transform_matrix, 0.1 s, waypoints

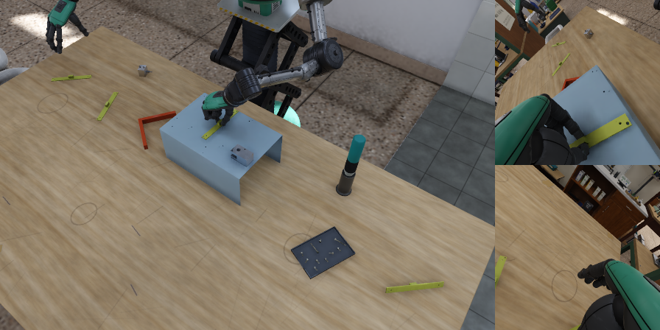R 557 -380 200, 0 0 -100, 100 0 0, 96, tips 15 -12 123, 21 106 124, 4 106 125, -13 107 122, -28 104 102. L 517 239 151, 4 0 -100, -5 100 0, 0, tips 16 -37 124, 16 -57 125, 7 -44 67, -10 -41 60, -21 -41 55. Base. Camera 1152 817 1013, -50 -37 -78, -60 80 -1
right matrix: 0.002 1.000 -0.003 0.557 1.000 -0.002 -0.004 -0.380 -0.004 -0.003 -1.000 0.200; gripper: 0.096; thumb: 0.015 -0.012 0.123; index: 0.021 0.106 0.124; middle: 0.004 0.106 0.125; ring: -0.013 0.107 0.122; little: -0.028 0.104 0.102
left matrix: -0.998 -0.054 0.043 0.517 -0.054 0.999 -0.002 0.239 -0.043 -0.004 -0.999 0.151; gripper: 0.000; thumb: 0.016 -0.037 0.124; index: 0.016 -0.057 0.125; middle: 0.007 -0.044 0.067; ring: -0.010 -0.041 0.060; little: -0.021 -0.041 0.055
base: 0.000 0.000 0.000

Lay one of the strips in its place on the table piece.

right matrix: 0.001 1.000 0.002 0.558 1.000 -0.001 0.000 -0.380 0.000 0.002 -1.000 0.200
left matrix: -0.998 -0.054 0.042 0.516 -0.054 0.999 0.000 0.240 -0.042 -0.002 -0.999 0.151; gripper: 0.001; thumb: 0.016 -0.036 0.124; index: 0.016 -0.059 0.125; little: -0.021 -0.040 0.055
base: 0.000 -0.001 0.000
